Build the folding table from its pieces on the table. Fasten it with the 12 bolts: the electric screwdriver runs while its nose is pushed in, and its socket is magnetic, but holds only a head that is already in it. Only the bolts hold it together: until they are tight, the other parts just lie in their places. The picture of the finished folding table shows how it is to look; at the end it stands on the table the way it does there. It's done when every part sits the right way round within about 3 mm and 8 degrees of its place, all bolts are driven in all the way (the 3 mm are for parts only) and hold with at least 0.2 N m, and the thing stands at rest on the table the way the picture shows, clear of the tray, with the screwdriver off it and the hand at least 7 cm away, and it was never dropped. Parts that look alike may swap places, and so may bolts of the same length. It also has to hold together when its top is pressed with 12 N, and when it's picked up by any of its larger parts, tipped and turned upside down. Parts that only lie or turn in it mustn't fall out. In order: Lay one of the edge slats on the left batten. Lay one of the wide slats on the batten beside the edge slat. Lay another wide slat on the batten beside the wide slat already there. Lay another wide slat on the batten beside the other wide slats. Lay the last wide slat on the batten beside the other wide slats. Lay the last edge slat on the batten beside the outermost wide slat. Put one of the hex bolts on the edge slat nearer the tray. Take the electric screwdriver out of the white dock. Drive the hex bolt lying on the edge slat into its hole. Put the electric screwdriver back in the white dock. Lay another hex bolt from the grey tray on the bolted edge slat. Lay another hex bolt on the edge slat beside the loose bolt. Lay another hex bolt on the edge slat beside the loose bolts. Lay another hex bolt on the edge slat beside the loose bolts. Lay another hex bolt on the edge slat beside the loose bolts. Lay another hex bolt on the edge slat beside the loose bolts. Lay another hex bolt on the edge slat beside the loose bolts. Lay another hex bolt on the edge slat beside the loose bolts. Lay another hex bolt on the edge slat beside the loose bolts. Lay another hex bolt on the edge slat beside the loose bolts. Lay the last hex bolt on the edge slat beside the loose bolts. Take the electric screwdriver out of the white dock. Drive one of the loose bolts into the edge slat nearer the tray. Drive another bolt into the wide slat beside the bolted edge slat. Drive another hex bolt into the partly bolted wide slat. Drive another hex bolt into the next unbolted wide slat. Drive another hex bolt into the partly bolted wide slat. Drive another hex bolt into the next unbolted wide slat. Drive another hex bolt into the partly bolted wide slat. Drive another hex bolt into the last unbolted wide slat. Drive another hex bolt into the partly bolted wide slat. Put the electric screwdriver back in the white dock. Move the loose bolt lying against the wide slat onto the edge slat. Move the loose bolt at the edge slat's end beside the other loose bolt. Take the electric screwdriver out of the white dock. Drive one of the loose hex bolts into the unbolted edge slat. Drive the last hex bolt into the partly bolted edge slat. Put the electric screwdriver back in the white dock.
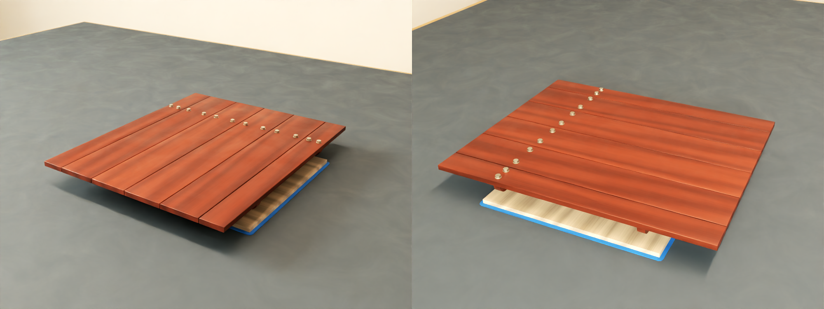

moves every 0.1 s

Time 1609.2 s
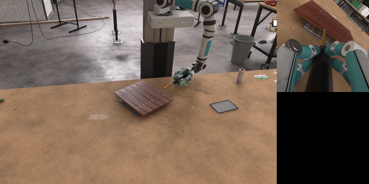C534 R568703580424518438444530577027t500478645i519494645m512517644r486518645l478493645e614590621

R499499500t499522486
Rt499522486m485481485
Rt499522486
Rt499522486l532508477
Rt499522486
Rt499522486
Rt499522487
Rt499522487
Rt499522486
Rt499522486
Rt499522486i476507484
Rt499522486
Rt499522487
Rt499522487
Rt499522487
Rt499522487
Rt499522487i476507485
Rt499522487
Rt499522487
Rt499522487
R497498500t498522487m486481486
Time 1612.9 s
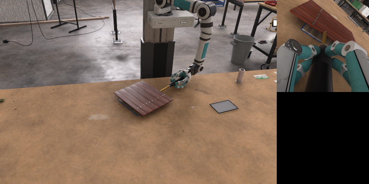C534 R561705575424518438444530577027t500479645i519494645m512517644r487518645l478493645e608592615

R496500500t498522486
R495500499t498522487
R495500498t498522487
R495500498t498521487
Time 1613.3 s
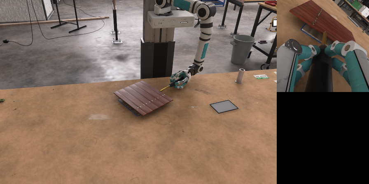C534 R561705575424518438444530577027t500479645i519493645m512516644r487518644l478493645e608592615

R494500498t498522486i476507485l533507476
Rt498522486
Rt498522486
R498499500t498522487
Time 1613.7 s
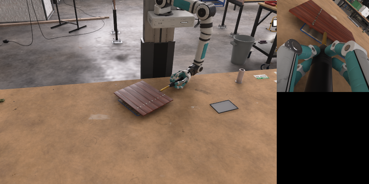C534 R560705575424518438444530577027t500479645i519493645m513516644r487518644l478493644e607592614

R500497502t498522487i477508486
R501496503t498522487m485482486r517472477l533506476
R502496504t498522486
R505496506t498522486
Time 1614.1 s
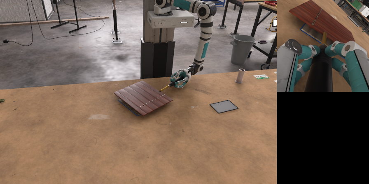C534 R561704575424518438444530577027t500478645i519494645m512517644r487518644l478493645e608591615

R509495509t498522486
R513496511t498522486
R514497512t498522486
R510498508t498522486
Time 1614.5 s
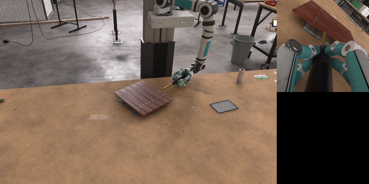C534 R567703580424518438444530577027t500478645i519494645m512517644r487518644l478493645e613590620

Rt498522486
Rt498522486
Rt498522486
Rt498522486
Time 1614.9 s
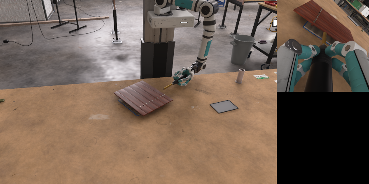C534 R568703580424519438444530577027t500478645i519494645m512517644r487518644l478493645e613590621

Rt498522486
R500498501t498522486
Rt498522486
Rt498522487i477507486
Rt498522487
Rt498522486m486482487
Rt498522486
Rt498522486
Rt498522486
Rt498522486
Rt498522486
Rt498522486
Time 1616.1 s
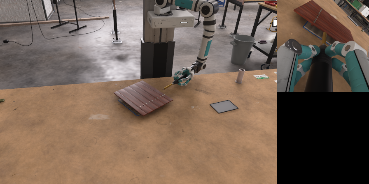C534 R568703580424519438444530577027t500478645i519494645m512517644r487518644l478493645e614590621

Rt498522486
Rt498522486l533507476
Rt498522486
R494494497501499498500t498522486i477506486
R488488492504499495500t498522486
R481481484507500491500t498522486
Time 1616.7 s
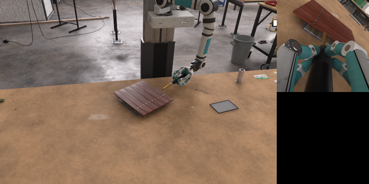C534 R565700578426525438445530578027t500478645i519493645m512517644r487518644l478493645e611585619

R475475477509500488500t498522486
R470470473511500486500t498523486
R468467473512500486500t498523486m487482487
R469467473511501485500t498522486
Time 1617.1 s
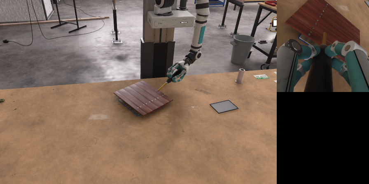C534 R553689566433549444451527583027t500479645i519493645m512517644r487518644l478493645e594560608

R470467473510501484500t498522486
R469468472507504482500t498523486
R468469470505508480500t498523486i477507486
R468472470500515476500t498523486
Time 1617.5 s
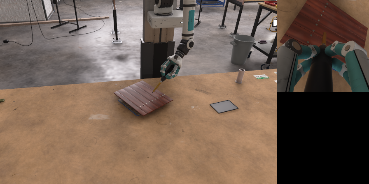C534 R540677554446571455467531589027t500479645i519493645m512516644r487518644l478493645e569537609

R469473470495522473500t498523486l533507475
R474479475491527474500t498523486
R480485479488531476500t498523486
R485491486487534478500t498523486
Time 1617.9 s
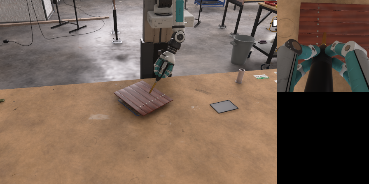C534 R531670543458583464519547586027t500479645i519493645m512516644r487518644l478493644e554528612

R488494489486535480500t498523486
R490496491486535482500t498523486r517472477
R490497492487536483500t498523486
R490497493488536483500t498523486
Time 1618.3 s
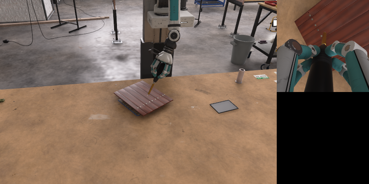C534 R527669539463587468571548552027t500479645i519493645m512516644r487518644l478493644e549527612

R490496493488536483500t498522486m486483487
R490496492488537483500t498523486l534507475
R490496491488538484500t498523486
R490497491490538484500t498523486r516472477
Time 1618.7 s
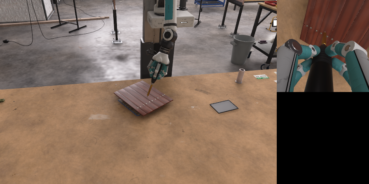C534 R523669535468591472595532497027t500479645i519493645m512517644r487518644l478493644e545528612

R491497491490537484500t498522486l533507476
R490497492490538485500t498522486
R489496492491539486500t498523486
R489496492492539486500t498523486l534507475
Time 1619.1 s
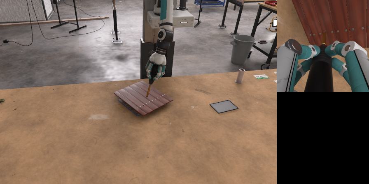C534 R519668531474593476581508442027t500479645i519493645m512517644r487518644l478493644e541530610

R489496492492538486500t498522486
R489496492492539487500t498522486
R489495492493540488500t498522486l533506476
R489496491494540488500t498522486
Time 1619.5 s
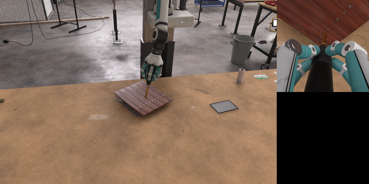C534 R515667527479596480534488407027t500478645i519493645m512517644r487518644l478493644e537532609

R489497491494539488500t498522486
R489497492494540489500t498522486
R490495492495540489500t498522487l533507476
R490496492496540489500t498522487
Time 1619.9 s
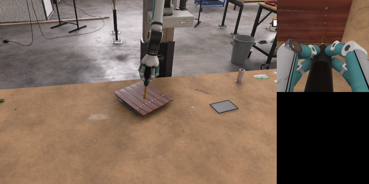C534 R511666523485597484474480406027t500478645i519494645m512517644r487518644l478492644e534535607

R490497492496541490500t498522486
R490497491497541491500t498522486
R490497491498541491500t498523486
R490496491498541491500t498522486
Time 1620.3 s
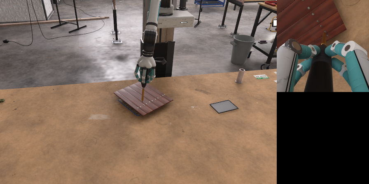C534 R507666519490599488422485439027t500478645i519494645m512517644r487518644l478493644e530539605

R491496492498541492500t498522486
R491495492499542493500t498522486
R490497492500542493500t498523486
R489497491500542493500t498523486
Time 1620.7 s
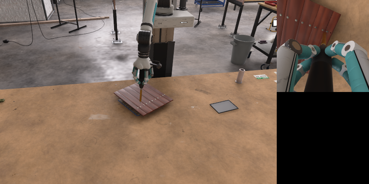C534 R503665515495600493400495496027t500478645i519494645m512517644r487518644l478492644e527545602

R489497491501542494500t498522486
R490496492502542495500t498522486i477506486
R491496492502542495500t498523486
R491496492502542495500t498523486
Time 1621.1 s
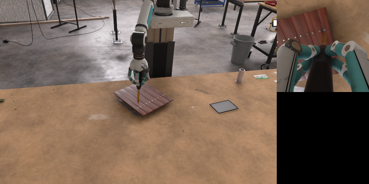C534 R499664511500600498417502555027t500478645i519493645m512517644r487518644l478493644e524552600

R490496492503542496500t498522486
R490499492504540496500t498522486
R491503492504537497500t498523486
R494510495502525498500t498523486
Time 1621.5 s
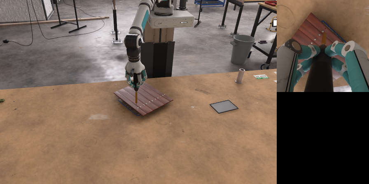C534 R495666507506600502459501591027t500478645i519493645m512517644r487518644l478493644e520563597

R498515499501511500500t498522486
R500512502500503500500t498522486
R501504502t498523486
Rt498523486
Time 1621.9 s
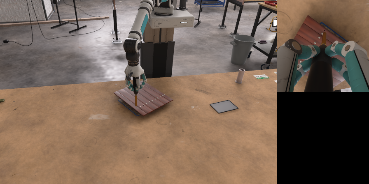C534 R494670507506600502464500593027t500478645i519493645m512517644r487518644l478493644e519568596

Rt498522486
Rt498522486m487483488
Rt498523486
Rt498523486
Rt498523486
Rt498522486
Rt498522486
Rt498523486
